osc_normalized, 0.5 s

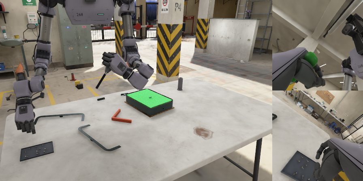R 430 -357 107, 0 1 -100, 100 9 0, 2, tips 15 34 109, 22 58 110, 5 44 74, -11 40 66, -27 37 60. L 362 20 443, -74 -65 19, -52 37 -77, 4, tips 14 -21 127, 19 -35 117, 5 -44 78, -11 -39 76, -27 -36 73. Base. Camera 1361 -121 641, -89 28 -37, 30 95 -1

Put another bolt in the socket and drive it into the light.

[0.025, 0.027, -0.460, 0.000, 0.000, 0.000, 0.97, 0.000, 0.000, 0.000, 0.000, 0.000, 0.000, 0.000, 0.000, 0.000, 0.000, 0.000, 0.000, 0.000, 0.000, 0.000, 0.000, 0.000, 0.000, 0.000, 0.000, 0.000, 1.00, 0.000, 0.000, 0.000, 0.000, 0.000, 0.000, 0.000, 0.000, 0.000, 0.000, 0.000, 0.000, 0.000, 0.000, 0.000, 0.000, 0.000, 0.000]
